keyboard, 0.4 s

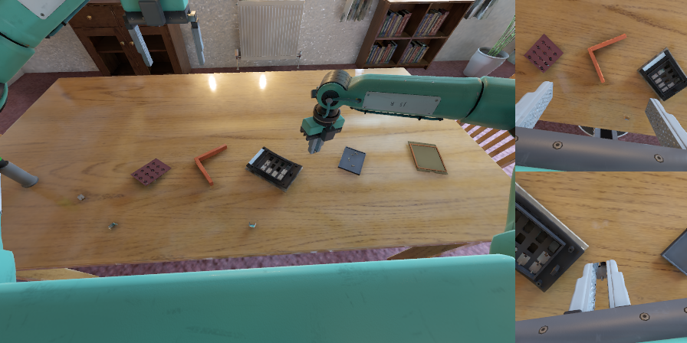R 186 480 437, 1 100 -1, 94 0 33, 14. L -191 216 475, 0 100 0, 100 0 5, 110. Base. Head -3 54. Camera 579, 0 81 58, 100 0 0

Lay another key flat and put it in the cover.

R> a81 f16 w17 e32 x4 L> a1
